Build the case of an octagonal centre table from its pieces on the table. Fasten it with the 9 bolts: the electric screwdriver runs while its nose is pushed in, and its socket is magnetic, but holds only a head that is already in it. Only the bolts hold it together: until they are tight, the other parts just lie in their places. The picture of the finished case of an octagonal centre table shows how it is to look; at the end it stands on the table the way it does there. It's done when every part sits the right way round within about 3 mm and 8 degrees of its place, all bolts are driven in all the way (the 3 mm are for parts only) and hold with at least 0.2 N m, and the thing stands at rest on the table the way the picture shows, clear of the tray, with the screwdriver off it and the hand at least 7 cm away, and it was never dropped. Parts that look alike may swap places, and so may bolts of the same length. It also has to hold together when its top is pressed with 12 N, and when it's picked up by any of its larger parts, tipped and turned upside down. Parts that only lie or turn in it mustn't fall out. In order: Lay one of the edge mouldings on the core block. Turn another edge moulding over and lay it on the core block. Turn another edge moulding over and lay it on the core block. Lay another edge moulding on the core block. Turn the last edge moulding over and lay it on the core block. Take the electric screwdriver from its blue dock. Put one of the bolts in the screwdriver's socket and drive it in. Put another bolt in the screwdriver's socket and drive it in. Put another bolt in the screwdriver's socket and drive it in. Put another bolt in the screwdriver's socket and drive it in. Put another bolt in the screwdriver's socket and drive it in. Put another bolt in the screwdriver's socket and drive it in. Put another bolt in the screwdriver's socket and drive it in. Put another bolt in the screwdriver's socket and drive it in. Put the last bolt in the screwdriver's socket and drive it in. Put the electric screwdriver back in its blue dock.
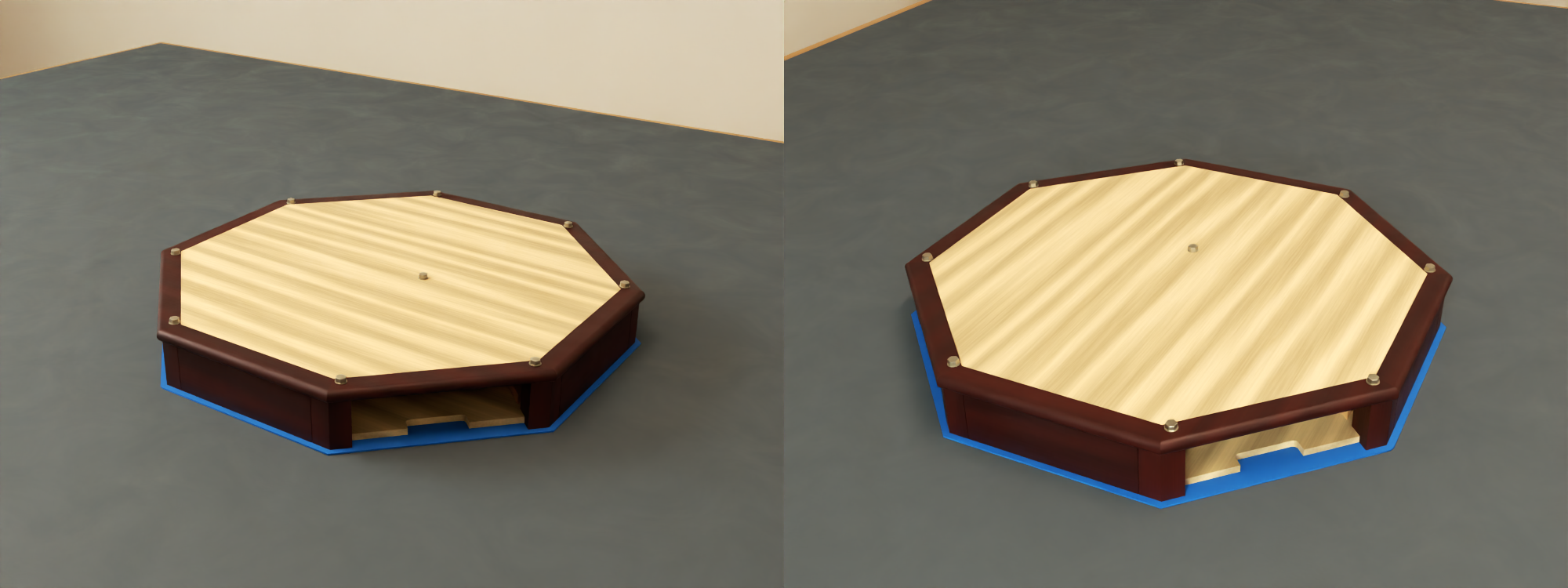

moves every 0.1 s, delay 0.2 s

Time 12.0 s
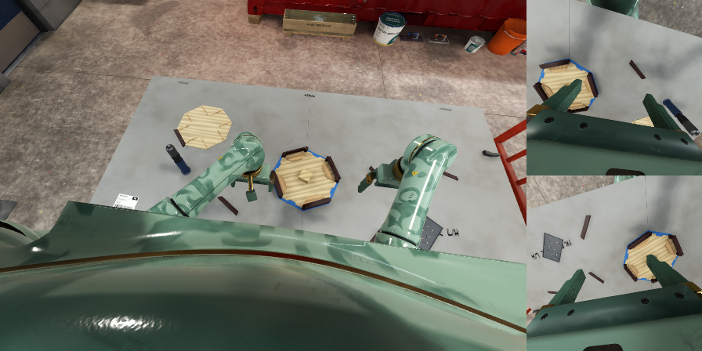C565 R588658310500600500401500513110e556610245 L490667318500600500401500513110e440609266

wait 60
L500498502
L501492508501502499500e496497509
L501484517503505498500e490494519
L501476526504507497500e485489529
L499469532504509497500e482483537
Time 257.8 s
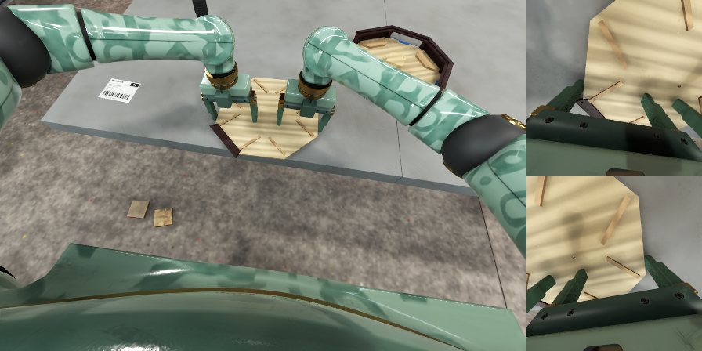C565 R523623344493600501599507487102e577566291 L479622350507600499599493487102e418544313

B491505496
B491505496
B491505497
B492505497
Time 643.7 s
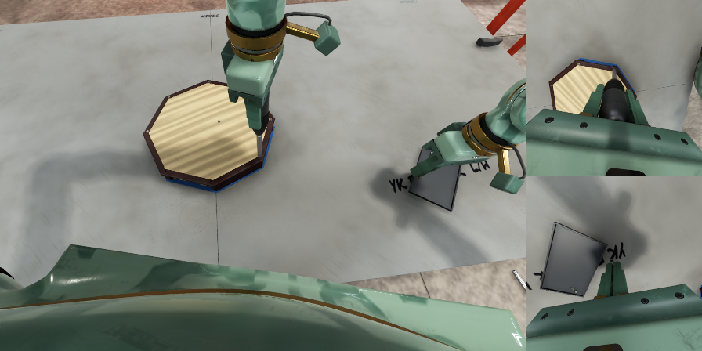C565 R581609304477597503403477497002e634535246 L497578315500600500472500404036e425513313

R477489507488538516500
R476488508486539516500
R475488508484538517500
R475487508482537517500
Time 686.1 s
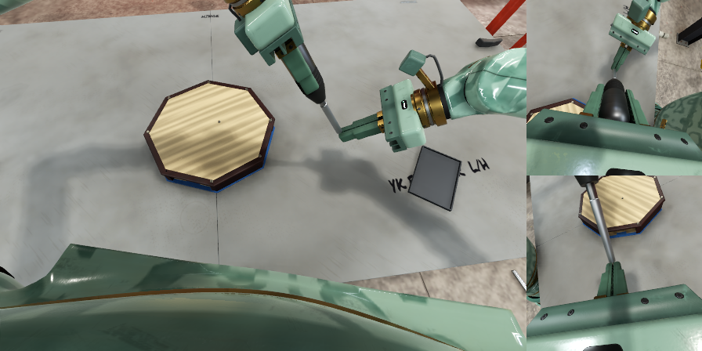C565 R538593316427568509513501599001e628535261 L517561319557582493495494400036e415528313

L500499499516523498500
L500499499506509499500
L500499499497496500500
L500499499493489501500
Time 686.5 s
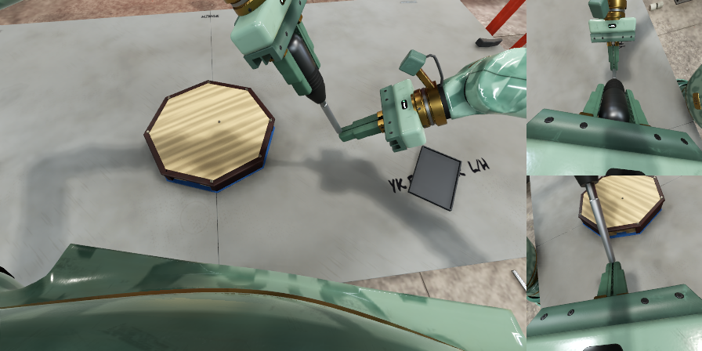C565 R538593316427568509513501599001e628535261 L517561319557582493461519410036e415527313

L500499499492488501500
L500499500495493501500
L500499500
hold
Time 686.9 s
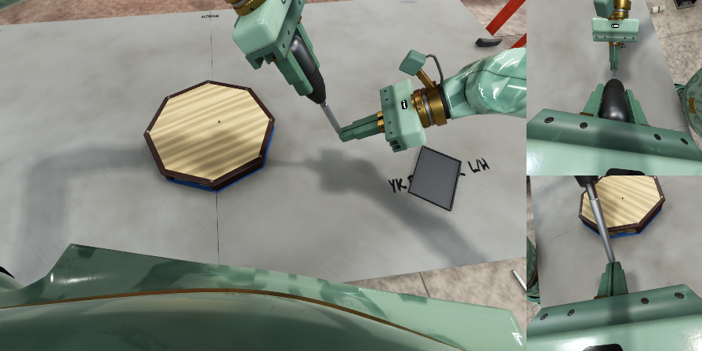C565 R538593316427568509513501599001e627535261 L517561318557582493474510404036e415528313

hold
hold
L500499499
R500500499500500500514
R500500499500500500510
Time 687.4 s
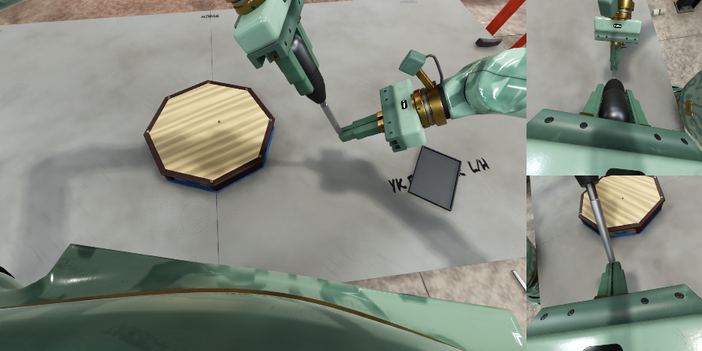C565 R538593316427568509513501599001e628535261 L518561319557582493474509404036e415528313

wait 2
R500499499
R500498499
R503496499
R508492498
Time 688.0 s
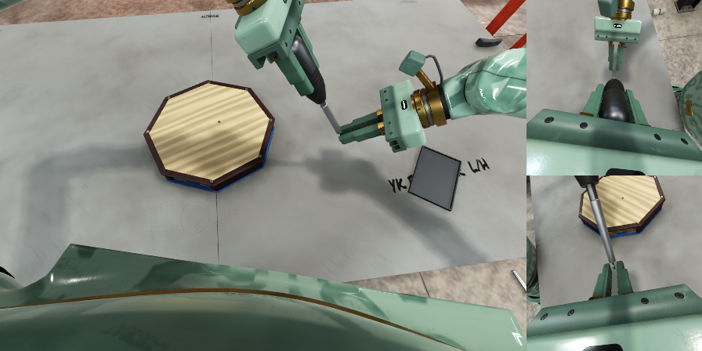C565 R538593315427568509513501599011e628535261 L518561319557582493474509404036e415528313

R513489498500500499529 L497498499
R516490497500499497500 L491499498500500502500
R524493496500498492500 L481499496500500504500
R536498494500497484500 L470499494501500506500
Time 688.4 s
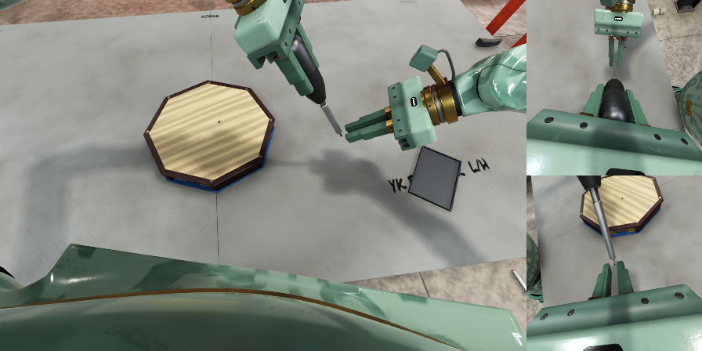C565 R542590315428569509513501599039e629533257 L517561318556582493474509404036e414527312

R545502493500497478500 L463499493501500508500
R550504492499496475500 L462499493501500509500
R553504492498495473500e501484493 L462500493501500509500
R557503493498495472500 L460501493501500510500
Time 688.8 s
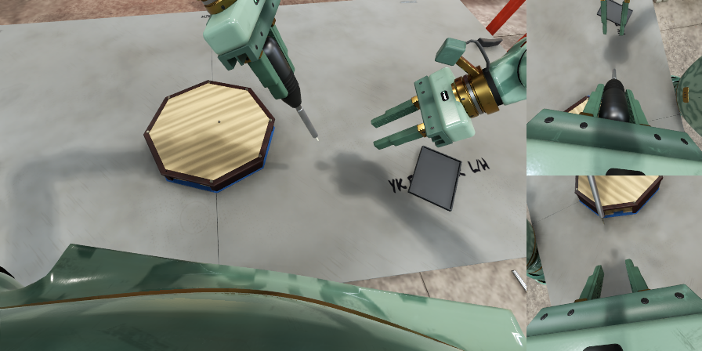C565 R558590313446584507509498600040e632528252 L504562316548587494474508404036e405524308

R557502492498495472500 L458500492502500510500
R554502492497495474500 L457502492501500510500
R544500495497496478500 L459502493501500510500
R527499497498497485500 L461502493501500510500
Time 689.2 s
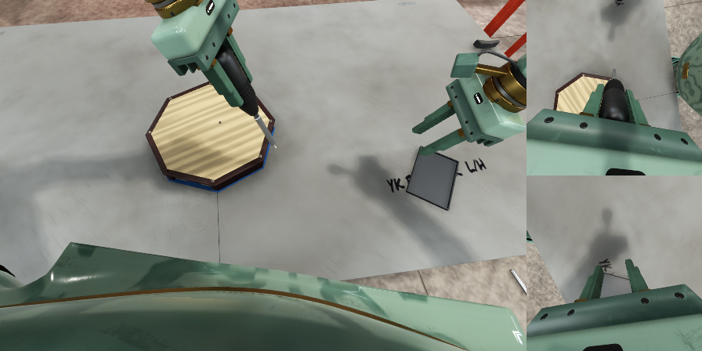C565 R582593311482598502500498600040e632525250 L487564314535593496473506404036e395521302

R513499498499498492500 L461501493501500509500
L460502492501500510500
R501500499 L460503492501500510500
L461503492501500510500
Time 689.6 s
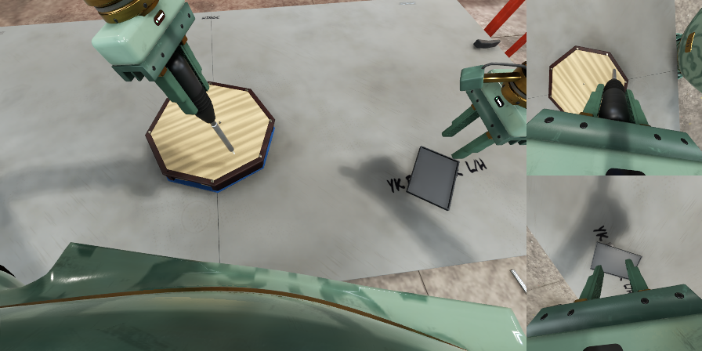C565 R593593309499600499497501600040e632524250 L470565311522597497472504404036e386519294

L462503492501500509500
L462504493501500509500
L465506494501500509500
L473507495501500507500
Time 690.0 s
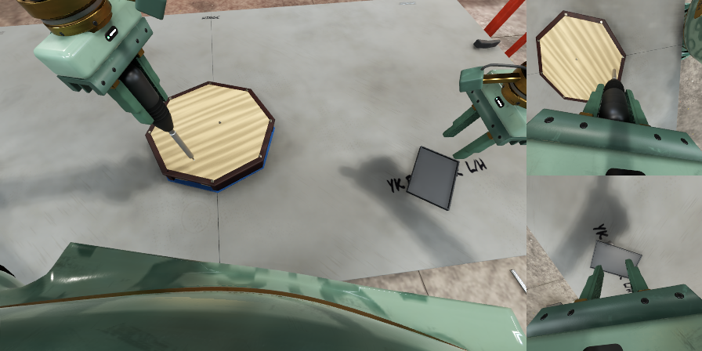C565 R593593309500600499496501600040e632524250 L455567308510599499472502404036e380519288

L483507497500500505500
L492506498
L498504499
hold
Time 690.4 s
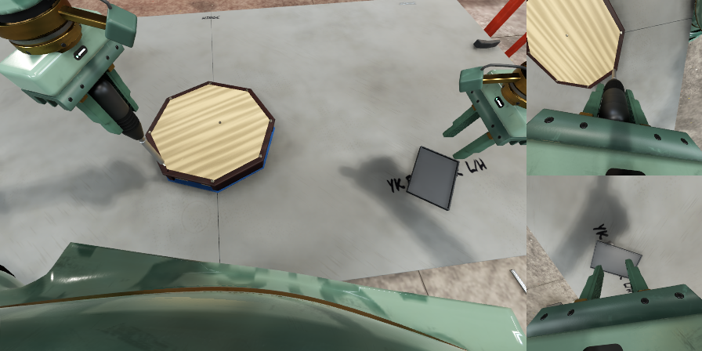C565 R593593309500600499496501600040e632524250 L443571306500600500472500404036e375521282

hold
hold
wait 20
L500501499
L501505499
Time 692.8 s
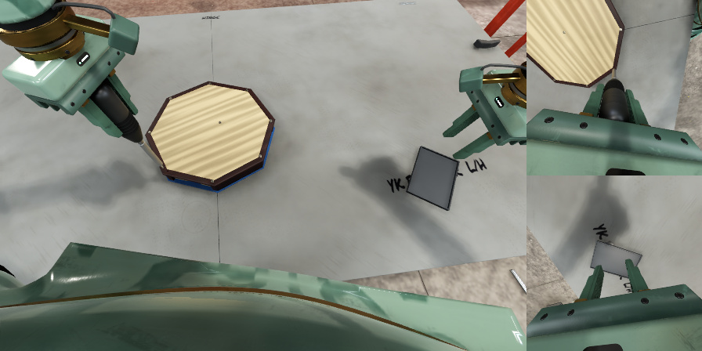C565 R593593309500600499496501600040e632524250 L443572306500600500472500404036e375521282

L502507500
L503506500
L502504499
hold
